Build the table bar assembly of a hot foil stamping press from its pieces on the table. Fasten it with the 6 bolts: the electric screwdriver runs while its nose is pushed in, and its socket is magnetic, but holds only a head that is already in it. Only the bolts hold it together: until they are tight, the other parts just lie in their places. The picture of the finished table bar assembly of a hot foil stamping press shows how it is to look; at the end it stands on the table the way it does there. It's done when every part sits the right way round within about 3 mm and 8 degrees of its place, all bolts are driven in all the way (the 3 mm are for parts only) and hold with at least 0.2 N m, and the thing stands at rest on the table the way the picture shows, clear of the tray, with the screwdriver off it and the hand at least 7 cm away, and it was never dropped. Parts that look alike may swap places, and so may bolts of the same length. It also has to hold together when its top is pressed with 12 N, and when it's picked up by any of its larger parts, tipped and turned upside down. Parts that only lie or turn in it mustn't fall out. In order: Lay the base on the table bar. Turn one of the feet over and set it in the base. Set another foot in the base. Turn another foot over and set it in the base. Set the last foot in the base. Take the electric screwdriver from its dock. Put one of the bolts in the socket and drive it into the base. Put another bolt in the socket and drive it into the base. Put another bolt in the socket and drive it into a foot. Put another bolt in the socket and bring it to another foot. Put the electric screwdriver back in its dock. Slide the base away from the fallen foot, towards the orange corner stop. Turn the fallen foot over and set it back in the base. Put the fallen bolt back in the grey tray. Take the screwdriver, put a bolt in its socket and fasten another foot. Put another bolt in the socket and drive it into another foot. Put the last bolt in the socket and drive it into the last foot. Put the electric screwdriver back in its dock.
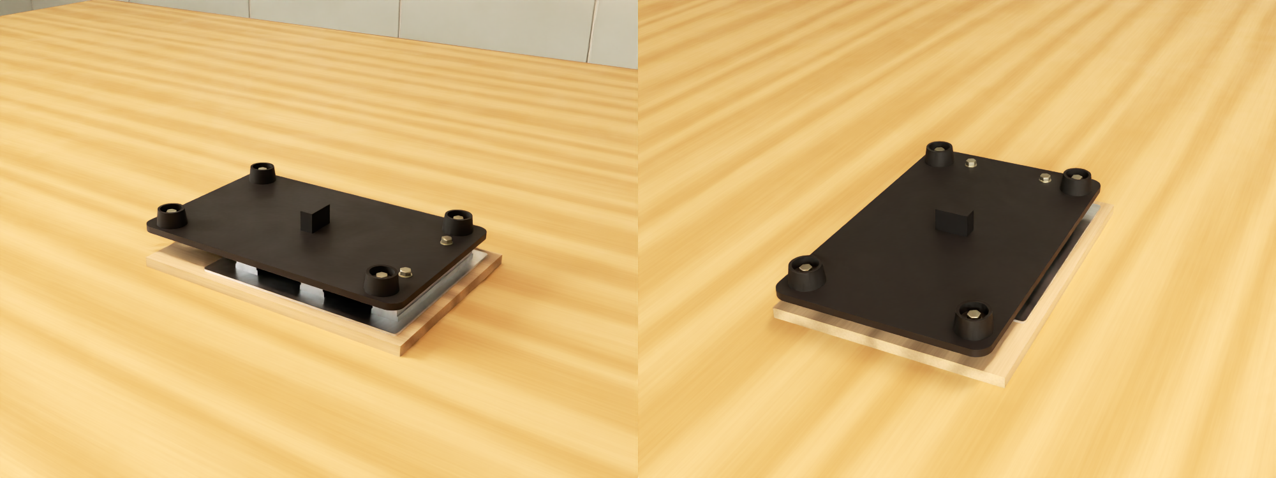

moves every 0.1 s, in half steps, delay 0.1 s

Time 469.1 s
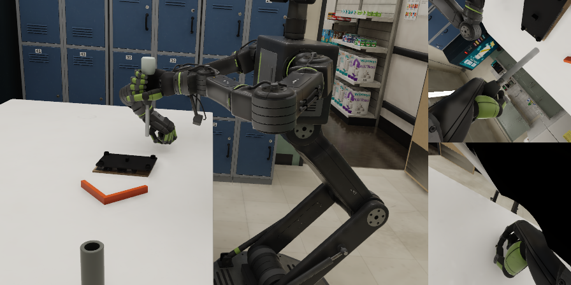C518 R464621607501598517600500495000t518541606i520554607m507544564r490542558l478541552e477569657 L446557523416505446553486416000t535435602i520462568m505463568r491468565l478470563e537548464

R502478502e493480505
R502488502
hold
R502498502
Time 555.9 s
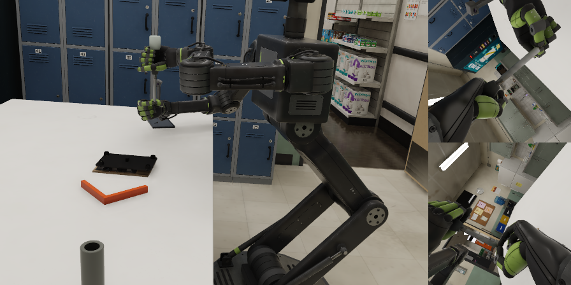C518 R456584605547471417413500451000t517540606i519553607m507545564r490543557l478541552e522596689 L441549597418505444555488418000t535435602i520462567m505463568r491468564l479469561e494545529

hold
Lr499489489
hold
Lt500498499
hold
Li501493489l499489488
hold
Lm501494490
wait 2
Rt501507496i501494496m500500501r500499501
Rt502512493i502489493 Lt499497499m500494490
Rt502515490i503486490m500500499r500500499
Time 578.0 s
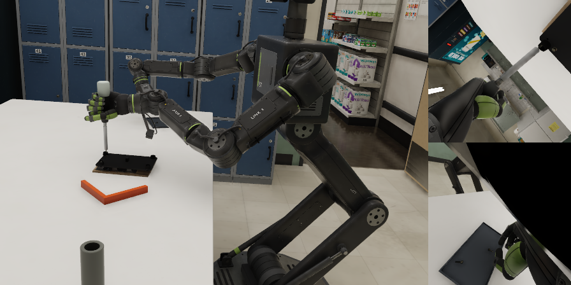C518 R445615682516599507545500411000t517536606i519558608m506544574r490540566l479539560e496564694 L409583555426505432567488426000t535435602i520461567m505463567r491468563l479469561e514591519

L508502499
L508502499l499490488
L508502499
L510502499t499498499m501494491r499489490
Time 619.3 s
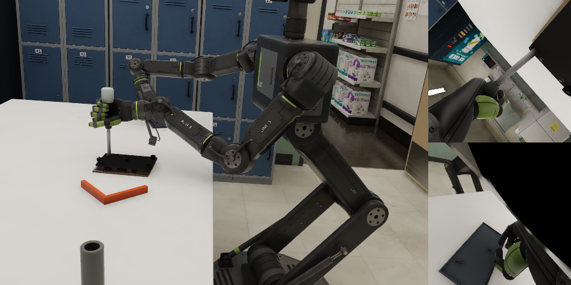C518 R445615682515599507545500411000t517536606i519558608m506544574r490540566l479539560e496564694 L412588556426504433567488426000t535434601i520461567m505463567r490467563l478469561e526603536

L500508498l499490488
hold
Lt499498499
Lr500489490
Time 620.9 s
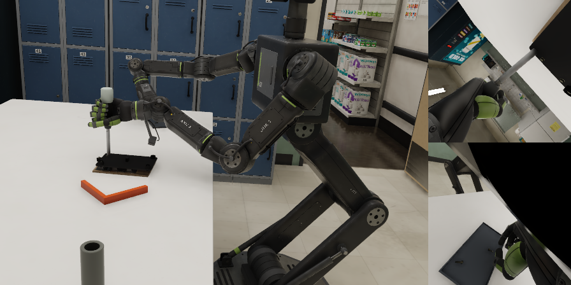C518 R445615682515599507545500411000t517536606i519558608m506544574r490540566l479539560e496564694 L412588556426504433567488426000t535435602i520461567m505463567r491467563l478469561e526603536

hold
hold
Lt499499499
hold
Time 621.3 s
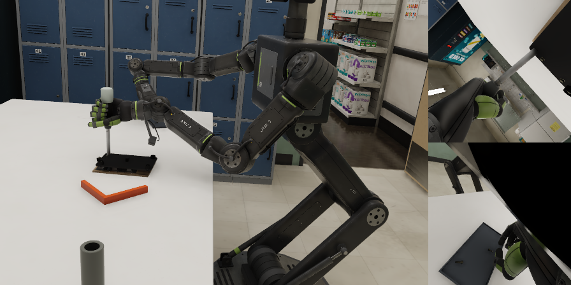C518 R445615682515599507545500411000t517536606i519558608m506544574r490540566l479539560e496564694 L412588556426504433567488426000t535435602i520461567m505463567r491467563l478469561e526603536

hold
Lt499498499
L504510497r498489490
hold
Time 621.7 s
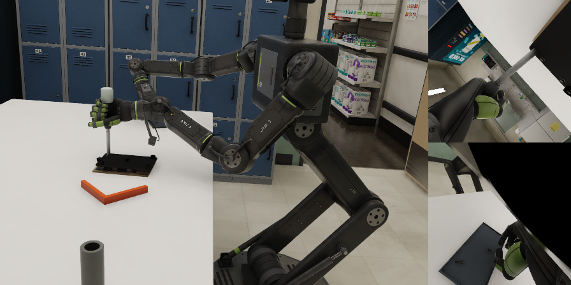C518 R445615682515599507545500411000t517536606i519558608m506544574r490540566l479539560e496564694 L412588556426504433567488426000t535435602i520461567m505463567r491467563l478469561e526603536

hold
hold
Lr499489490
hold
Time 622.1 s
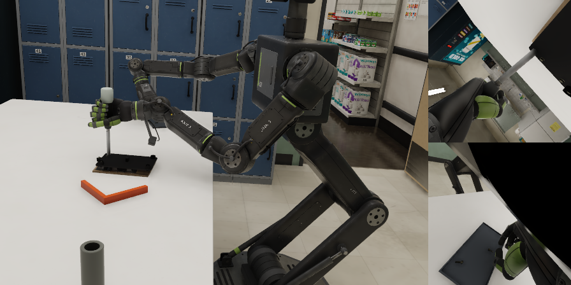C518 R445615682515599507545500411000t517536606i519558608m506544574r490540566l479539560e496564694 L412588556426504433567488426000t535435602i520461567m505463567r490467563l478469561e526603536

L502508498
hold
hold
Lr500489490
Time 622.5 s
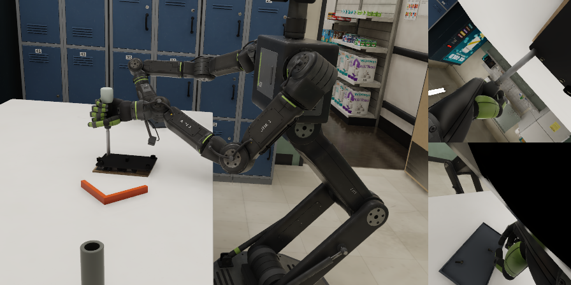C518 R445615682515599507545500411000t517536606i519558608m506544574r490540566l479539560e496564694 L411588556426504433567488426000t535435602i520461567m505463567r490467563l478469561e526603536

hold
L504510497
hold
hold
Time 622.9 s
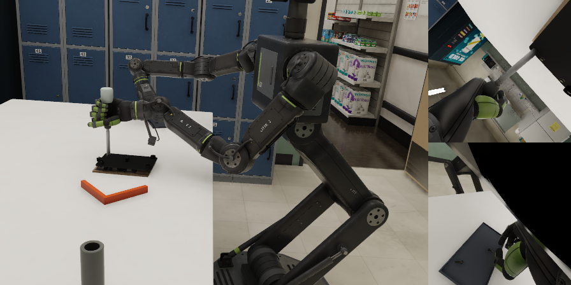C518 R445615682515599507545500411000t517536606i519558608m506544574r490540566l479539560e496564694 L411588556426504433567488426000t535435602i520461567m505463567r491467563l478469561e526603536

Lt499497499
hold
hold
hold
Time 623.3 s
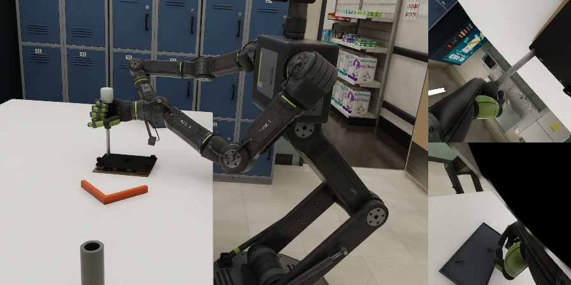C518 R445615682515599507545500411000t517536606i519558608m506544574r490540566l479539560e496564694 L412588556426504433566488426000t535435602i520461567m505463567r491467563l478469561e526603536

Le510508515
L504506499m501494491r499489490
L504502501e499500496
L504500499500498500500t499497498e494494485
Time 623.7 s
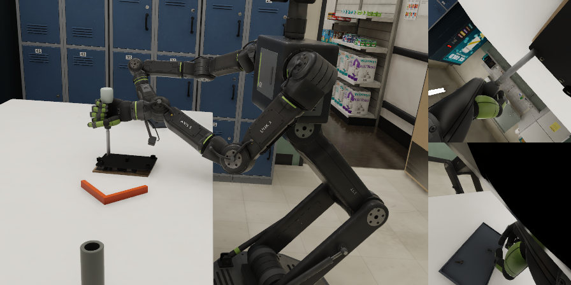C518 R445615682516599507545500411000t517536606i519558608m506544574r490540566l479539560e496565694 L412588556426504433566488426000t535435602i520461567m506463567r491467563l478469561e526603537

L501500496502498498500
L502500498
hold
Lm500494491e499500492
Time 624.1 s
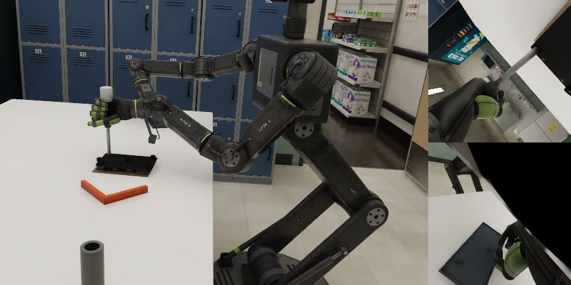C518 R445615682516598507545500411000t517536606i519558608m506544574r490540566l479539560e496564694 L411587556427506432567488427000t535435602i520461567m506463567r491467563l478469561e525602536

hold
hold
hold
Lt499497497
hold
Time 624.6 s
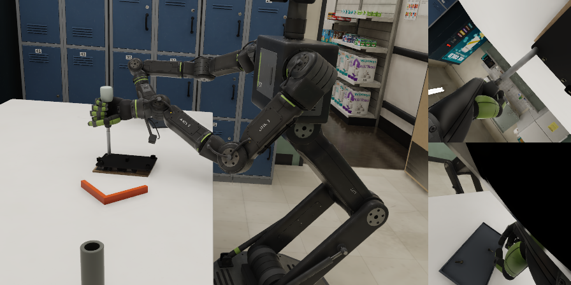C518 R445615682516599507545500411000t517536606i519558608m506544574r490540566l479539560e496565694 L412587556427505432567488427000t534434601i520461567m506463567r491467563l478469561e524602535

hold
hold
hold
hold
Lt499498499
hold
hold
Lr498489490
hold
hold
hold
hold
Lm500494491
Lt500498499r499489490
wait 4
Lr500489491
L501500496
Lt499498499
L501498496
L501498494r499489490
hold
L506496497
hold
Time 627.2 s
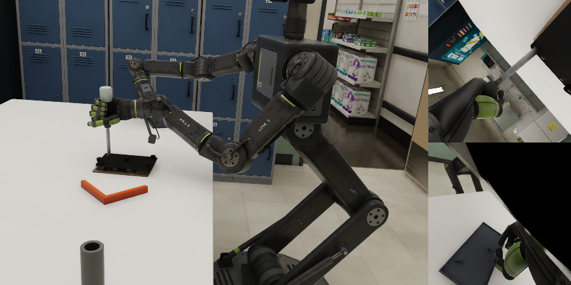C518 R445615682516599507545500411000t517536606i519558608m506544574r490540566l479539560e496565694 L411587556427506432567488427000t535435602i520461567m505463567r491467563l478469561e524602534

L504496501
L503496504
hold
L500498500
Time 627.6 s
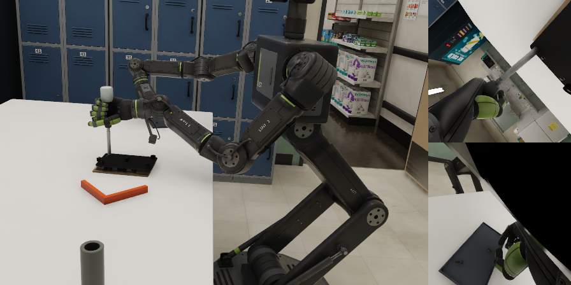C518 R445615682516599507545500411000t517536606i519558608m506544574r490540566l479539560e496564694 L412587556427505432567488427000t535435602i520461567m505463567r491467563l478469561e525603534

L498498498
L497496496
L501496494
L505498495r498489490
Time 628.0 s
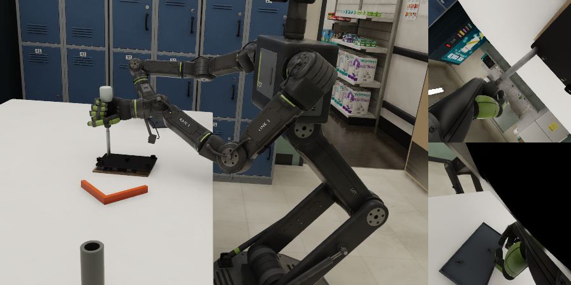C518 R445615682516598507545500411000t517536606i519558608m506544574r490540566l479539560e496565694 L411587556427505432567487427000t535435602i520461567m505463567r491467563l478469561e524602534

L508498497
L504498499
L502498502
hold
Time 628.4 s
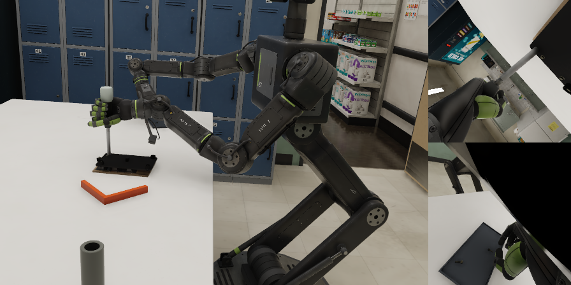C518 R445615682515599507545500411000t517536606i519558608m506544574r490540566l479539560e496564694 L412587555427505432567488427000t535435602i520461567m505463567r490467563l478469561e525602534

Lr499489490
hold
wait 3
Le503502510
hold
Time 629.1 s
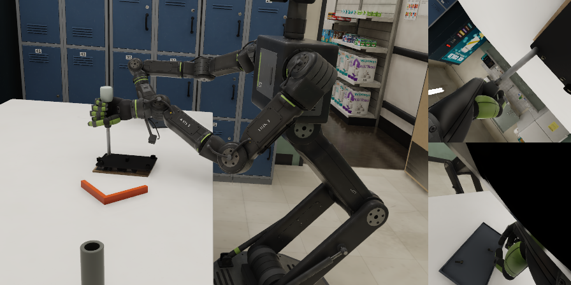C518 R445615682516599507545500411000t517536606i519558608m506544574r490540566l479539560e496564694 L412587556427505432567488427000t535435602i520461567m505463567r490467563l478469561e524602534

hold
hold
Lt498498498r500489490
hold
hold
Lt499498499
hold
Lr499489490
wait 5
Ll499490487
Lt500498499
hold
hold
Lr498489490
hold
L502496500
hold
L504496499
hold
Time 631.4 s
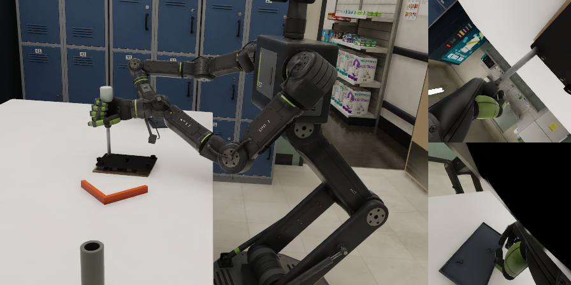C518 R445615682516599507545500411000t517536606i519558608m506544574r490540566l479539560e496564694 L412587556427505432567487427000t535435602i520461567m505463567r490467563l478469561e525603535

L504496501t499497498l500490487
L502496502r499489490
L498496502
L498498498
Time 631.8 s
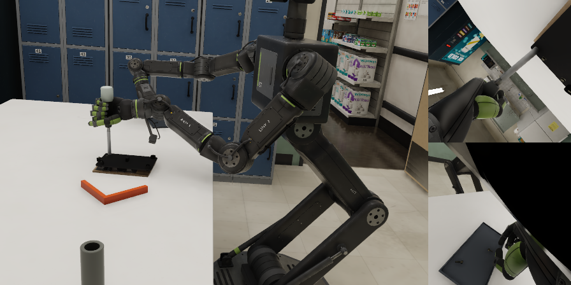C518 R445615682516599507545500411000t517536606i519558608m506544574r490540566l479539560e496564694 L412587557427505432567488427000t535435602i520461567m505463567r490467563l479469561e525603536

L499498496
L501498494
L503498493
L505498495r500489491
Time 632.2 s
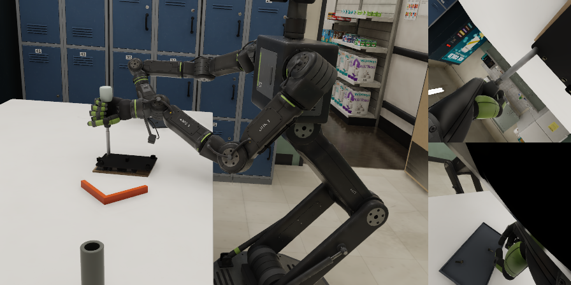C518 R445615682516599507545500411000t517536606i519558608m506544574r490540566l479539560e496564694 L411587556427505432567488427000t535435602i520461567m505463567r490467563l479469561e525602536

L508498497
L506498501m501494490l500490488
L505498503
L502498502
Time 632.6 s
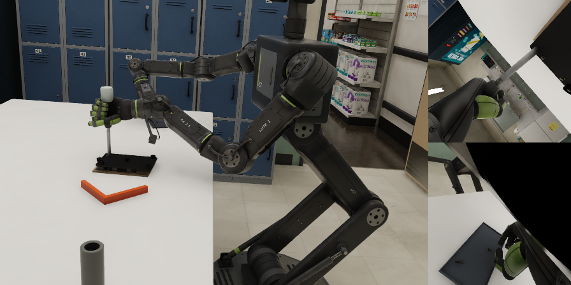C518 R445615682516599507545500411000t517536606i519558608m506544574r490540566l479539560e496564694 L412587556427505432567488427000t535435602i520461567m506463567r491467563l479469561e525603535

L500498500r499489490
hold
L500496498
Li500493490
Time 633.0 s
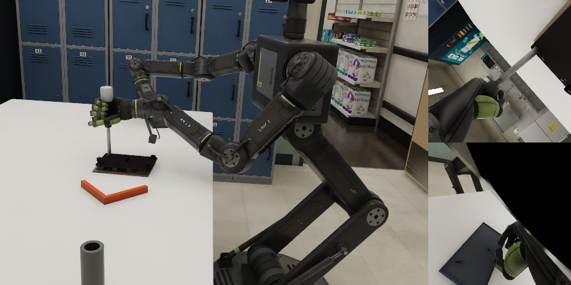C518 R445615682516599507545500411000t517536606i519558608m506544574r490540566l479539560e496564694 L412587556427505432567488427000t535435602i520461567m506463567r491467563l479469561e525603536

Lm500494491
Lr498489490
Lt499498499
Li501493490l499490488
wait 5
Lr499489490
hold
Li502493490
hold
hold
hold
hold
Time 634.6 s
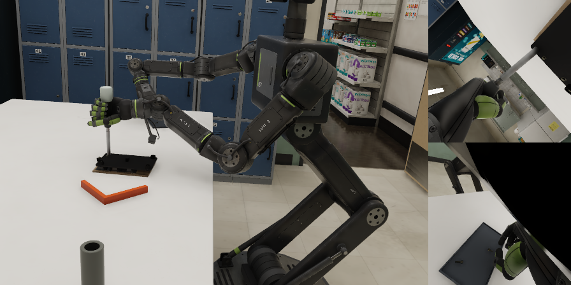C518 R445615682516599507545500411000t517536606i519558608m506544574r490540566l479539560e496564694 L411587556427505432567488427000t535435602i520461567m505463567r491467563l479469561e525603536

Lm500494491
Li501493490
Lr500489490
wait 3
Ll500490487
Lr499489490
L504500499
L506502499500500500500
L506506499500500502500
L506508497
L504508497498500500500i500493490r498489491
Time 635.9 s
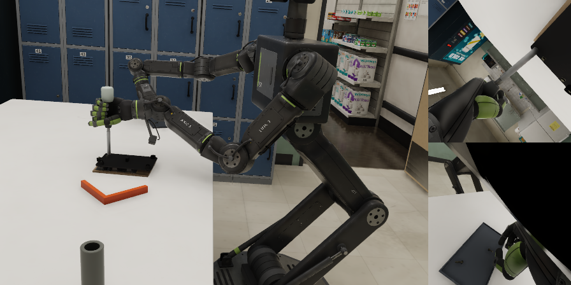C518 R445615682515599507545500411000t517536606i519558608m506544574r490540566l479539560e496564694 L412587556427504432567489427000t535435602i520461567m505463567r491467563l479469561e526603536

Lm500493491
L502508498
Ll500490488
L504508497t499497498i501493490
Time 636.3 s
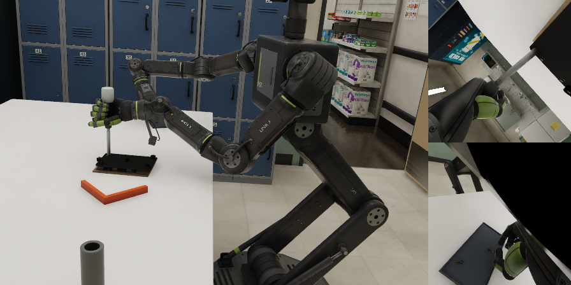C518 R445615682516599507545500411000t517536606i519558608m506544574r490540566l479539560e496564694 L412588556426503432567488427000t534435602i520461567m505463567r490467563l478469561e526603536

L504508497
hold
hold
Li502493490r500489490
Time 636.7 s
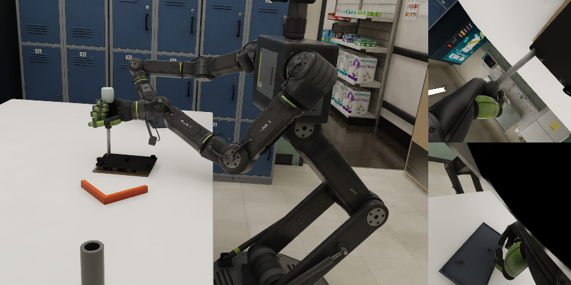C518 R445615682515599507545500411000t517536606i519558608m506544574r490540566l479539560e496564694 L412588556426503432567488427000t534435602i520461567m505463567r490467563l478469561e526603535

L504508497
hold
Ll500491488
L502510498
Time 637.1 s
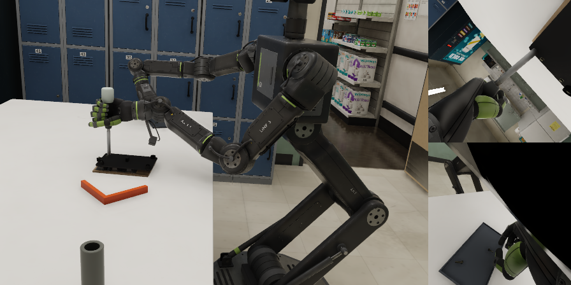C518 R445615682515599507545500411000t517536606i519558608m506544574r490540566l479539560e496564694 L412588556426504432567488427000t534435602i520461567m505463567r491467563l478469561e526603535

L500508498
L500508498
hold
L502508500r499489490
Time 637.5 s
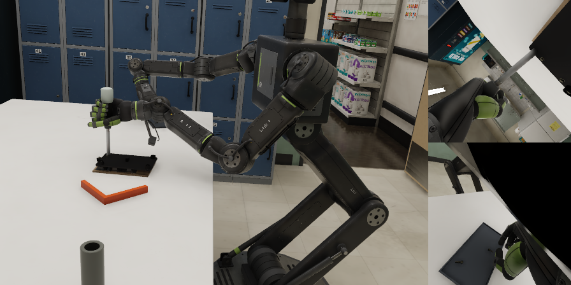C518 R445615682515599507545500411000t517536606i519558608m506544574r490540566l479539560e496564694 L412588556426504432567488427000t534435602i520461567m505463567r491467563l478469561e525603535

Lt500498498
hold
hold
hold
